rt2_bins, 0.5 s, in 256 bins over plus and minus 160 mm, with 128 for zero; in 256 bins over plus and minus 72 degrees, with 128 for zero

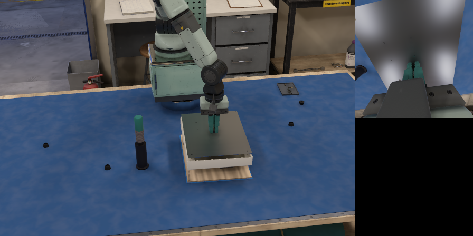R 433 68 118, 1 0 -100, 4 100 0, 8. Camera 1823 -196 1024, -85 8 -52, 11 99 -3

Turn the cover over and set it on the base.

0 128 128 122 127 129 129 255
